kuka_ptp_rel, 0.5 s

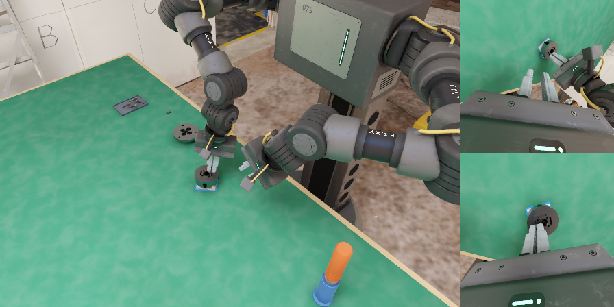R joints 102 -5 -123 95 -62 4 -38, 494 -33 74, 10 -9 -99, 71 -69 14, 3. L joints 95 41 -99 114 -49 10 -14, 487 115 177, 0 -57 -82, 0 -82 57, 19. Torso joints 694. Base. Camera 885 548 827, -44 -56 -71, -78 62 0

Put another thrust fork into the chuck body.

R: PTP_REL {A1 -0.54, A2 -0.05, A3 -0.34, A4 -0.50, A5 0.24, A6 -0.31, A7 -0.36}
R: GRIP(0.3)
